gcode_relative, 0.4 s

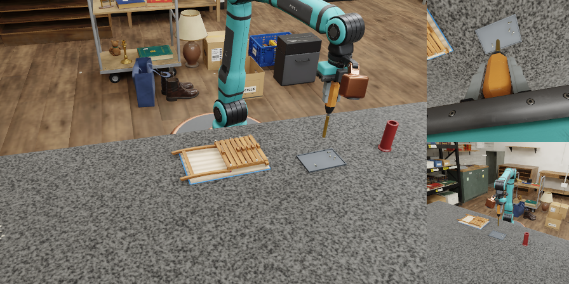R 666 -31 251, 1 0 -100, 37 93 1, 31. Base. Camera 1378 -929 855, -69 43 -58, 53 85 0

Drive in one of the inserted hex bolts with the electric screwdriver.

G91 G1 X-27.3 Y-90.4 Z-18.1 A-0.1 B0.1 C2.8 S21.3
